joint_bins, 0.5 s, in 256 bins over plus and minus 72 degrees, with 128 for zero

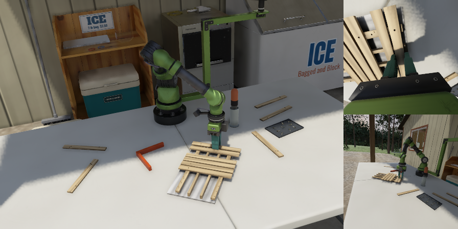R joints 32 44 61 113 -66 63 -15, 373 100 801, 0 0 -100, -79 61 0, 22. Camera 1477 -346 1622, -85 20 -49, 27 96 -8

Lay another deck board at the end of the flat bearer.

128 128 128 128 128 128 128 96
